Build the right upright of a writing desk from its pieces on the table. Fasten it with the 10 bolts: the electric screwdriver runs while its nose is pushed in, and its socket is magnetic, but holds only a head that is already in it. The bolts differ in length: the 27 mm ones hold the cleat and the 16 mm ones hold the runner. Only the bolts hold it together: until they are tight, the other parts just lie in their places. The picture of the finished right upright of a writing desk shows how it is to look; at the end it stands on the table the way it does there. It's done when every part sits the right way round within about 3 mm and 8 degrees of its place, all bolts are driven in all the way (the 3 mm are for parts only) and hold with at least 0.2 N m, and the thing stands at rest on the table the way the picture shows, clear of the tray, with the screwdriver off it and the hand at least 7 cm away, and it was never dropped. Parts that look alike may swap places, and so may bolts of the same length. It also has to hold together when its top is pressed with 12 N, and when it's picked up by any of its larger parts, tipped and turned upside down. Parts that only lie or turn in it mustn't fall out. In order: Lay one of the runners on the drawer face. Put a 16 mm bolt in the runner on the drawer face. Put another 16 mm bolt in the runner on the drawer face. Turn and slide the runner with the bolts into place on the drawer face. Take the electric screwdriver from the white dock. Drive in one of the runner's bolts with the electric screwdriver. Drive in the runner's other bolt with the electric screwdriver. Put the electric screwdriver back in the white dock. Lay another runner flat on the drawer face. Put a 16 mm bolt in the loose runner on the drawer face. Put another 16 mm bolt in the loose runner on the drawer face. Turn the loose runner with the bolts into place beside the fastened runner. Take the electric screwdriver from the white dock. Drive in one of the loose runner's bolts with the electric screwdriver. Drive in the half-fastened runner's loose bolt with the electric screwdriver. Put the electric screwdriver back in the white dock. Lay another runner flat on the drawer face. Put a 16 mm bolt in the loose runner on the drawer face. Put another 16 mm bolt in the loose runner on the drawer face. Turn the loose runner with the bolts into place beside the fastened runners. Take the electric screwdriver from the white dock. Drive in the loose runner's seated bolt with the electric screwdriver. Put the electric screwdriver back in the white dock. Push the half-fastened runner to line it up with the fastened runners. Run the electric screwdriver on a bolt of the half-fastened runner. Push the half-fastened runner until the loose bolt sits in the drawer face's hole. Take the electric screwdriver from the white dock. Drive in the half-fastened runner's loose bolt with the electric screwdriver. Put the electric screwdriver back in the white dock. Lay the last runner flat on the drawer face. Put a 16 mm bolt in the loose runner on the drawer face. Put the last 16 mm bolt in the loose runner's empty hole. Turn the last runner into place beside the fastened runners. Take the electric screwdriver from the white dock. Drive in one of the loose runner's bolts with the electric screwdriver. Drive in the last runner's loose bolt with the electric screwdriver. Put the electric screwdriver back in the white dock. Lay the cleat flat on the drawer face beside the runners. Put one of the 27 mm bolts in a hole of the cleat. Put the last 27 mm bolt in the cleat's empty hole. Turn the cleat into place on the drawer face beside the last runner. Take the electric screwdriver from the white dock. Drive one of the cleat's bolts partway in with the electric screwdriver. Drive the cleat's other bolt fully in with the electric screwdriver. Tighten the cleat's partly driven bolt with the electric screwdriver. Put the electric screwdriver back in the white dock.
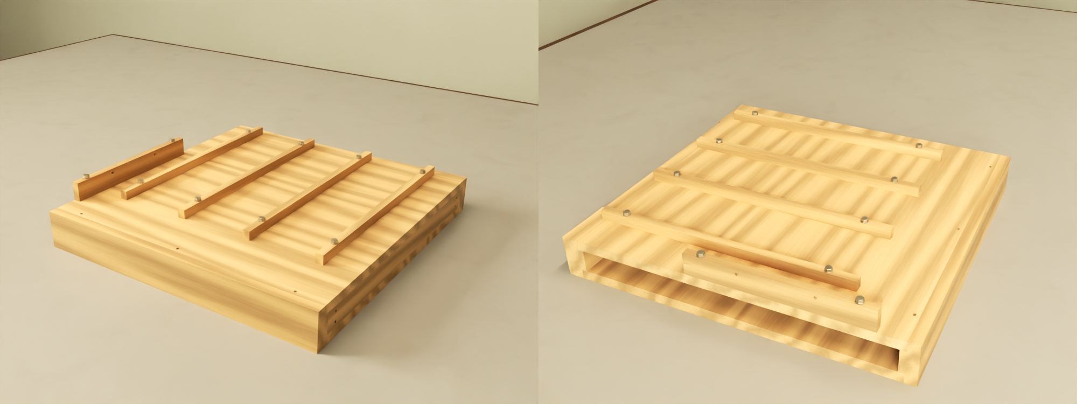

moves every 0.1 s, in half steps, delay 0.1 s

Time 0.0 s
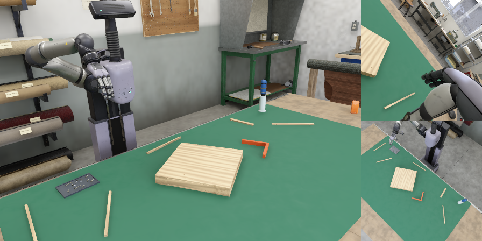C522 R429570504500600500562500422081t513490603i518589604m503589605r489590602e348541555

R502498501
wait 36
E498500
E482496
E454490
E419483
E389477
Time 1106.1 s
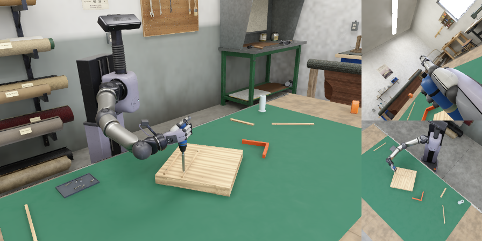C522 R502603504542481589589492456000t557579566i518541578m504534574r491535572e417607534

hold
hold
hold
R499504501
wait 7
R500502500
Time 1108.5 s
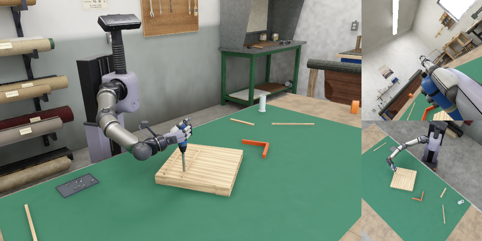C522 R502604504542481589589492456000t557579566i518541579m504534574r491535572e418607534

hold
hold
hold
hold
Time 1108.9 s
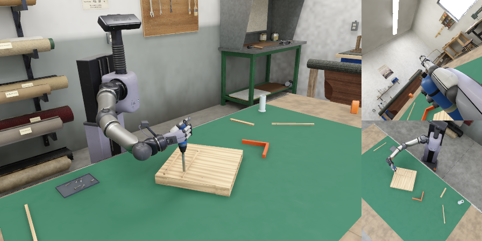C522 R502604504542481589589492456000t557579566i518541579m504534574r491535572e418607534

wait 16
R499504501
hold
hold
hold
hold
hold
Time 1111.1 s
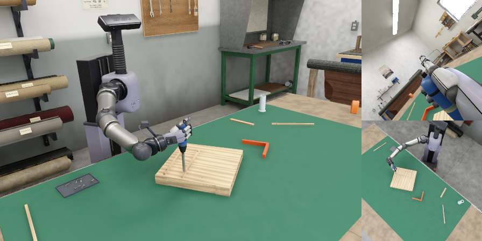C522 R502604504542481589589492456000t557579566i518541579m504534574r491535572e417607534

hold
hold
hold
hold
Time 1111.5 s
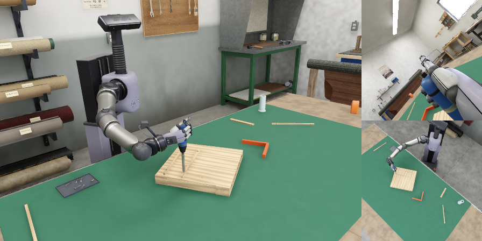C522 R502604504542481589589492456000t557579566i518541579m504534574r491535572e417607534

hold
hold
hold
hold
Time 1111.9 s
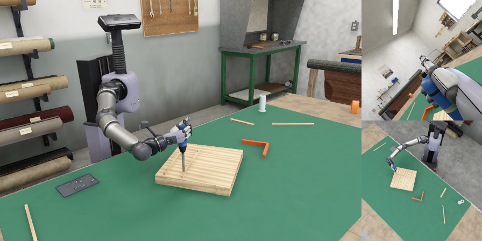C522 R502604504542481589589492456000t557579566i518541579m504534574r491535572e417607534

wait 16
R500504500
R500506500
hold
hold
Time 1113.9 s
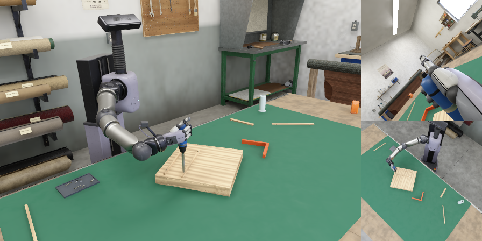C522 R502604504542481589589492456000t557579566i518541579m504534574r491535572e417607534

hold
hold
hold
hold
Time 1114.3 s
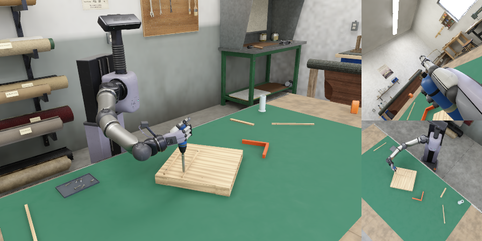C522 R502604504542481589589492456000t557579566i518541579m504534574r491535572e418607534

hold
hold
hold
hold
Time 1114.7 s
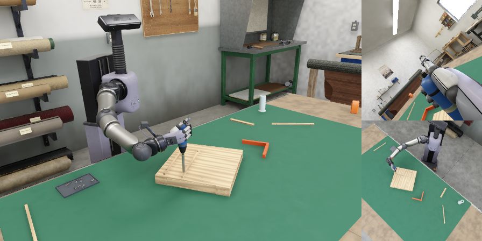C522 R502604504542481589589492456000t557579566i518541579m504534574r491535572e418607534

hold
hold
hold
hold
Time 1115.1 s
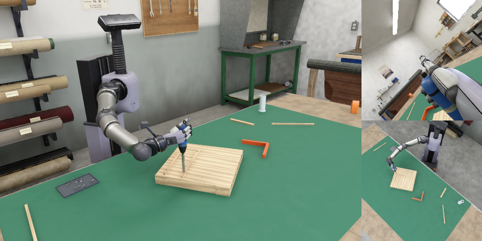C522 R502604504542481589589492456000t557579566i518541579m504534574r491535572e418607534

hold
hold
hold
hold
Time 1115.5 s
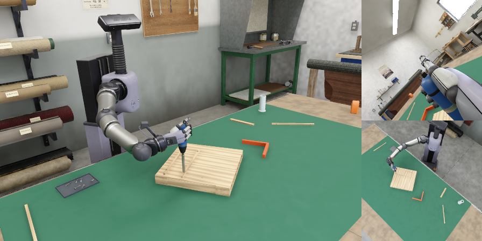C522 R502604504542481589589492456000t557579566i518541579m504534574r491535572e418607534

hold
hold
hold
hold
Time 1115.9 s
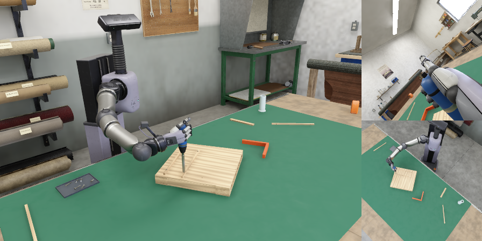C522 R502604504542481589589492456000t557579566i518541579m504534574r491535572e418607534

hold
hold
hold
hold
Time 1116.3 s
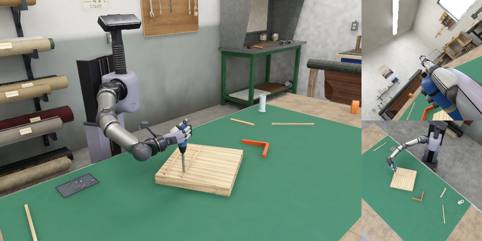C522 R502604504542481589589492456000t557579566i518541579m504534574r491535572e418607534

hold
Ri500498496m500500497r500500497
Ri500498495m500499496r500499496
Ri500497495m500499495
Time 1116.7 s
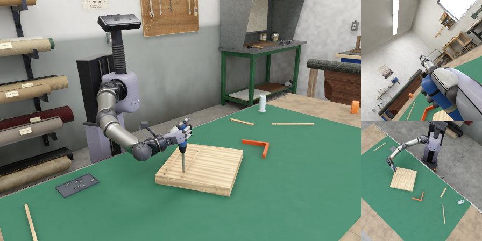C522 R502604504542481589589492456000t557579566i518541579m504534574r491535572e418607534

hold
Ri500497493m500499491r500499494
hold
Ri500497493r500499494
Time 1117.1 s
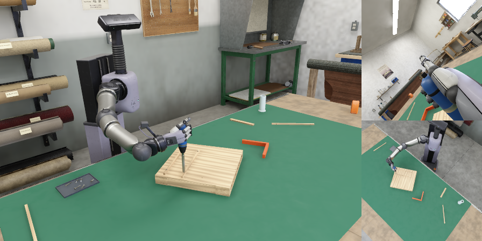C522 R502604504542481589589492456000t557579566i518540578m504533574r491534572e418607534

hold
Ri500497493r500499494
hold
R500506500
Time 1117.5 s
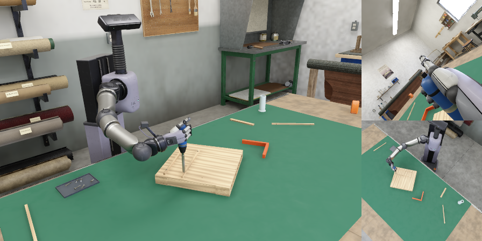C522 R502604504542481589589492456000t558579566i518540578m504533573r491533571e418607534

Rr500499494
hold
hold
Rm500500492
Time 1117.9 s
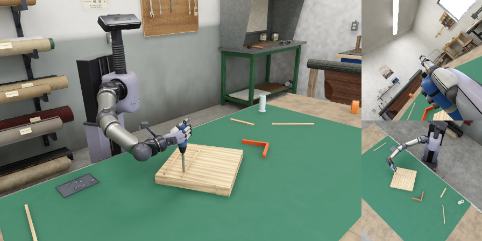C522 R502604504542481589589492456000t558579566i518539578m504532573r491533571e418608534

Ri500497493
hold
hold
Rr500499494
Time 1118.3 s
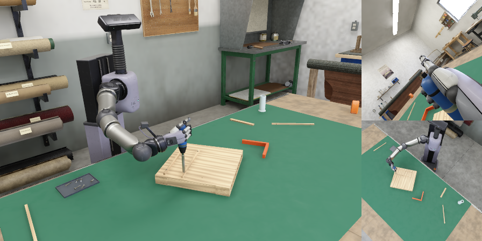C522 R502604504542481589589492456000t558579566i518539578m504532572r491533571e418608534

Rm500500492
R500506500
hold
Ri500498493
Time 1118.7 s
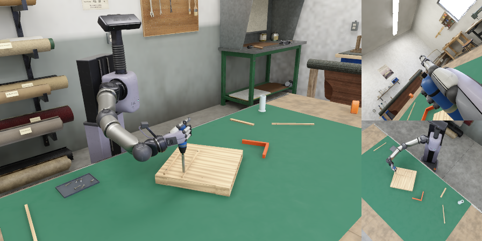C522 R502604504542480589589492456000t558579566i518539578m504532572r491532570e418608534

R500506500
hold
hold
hold
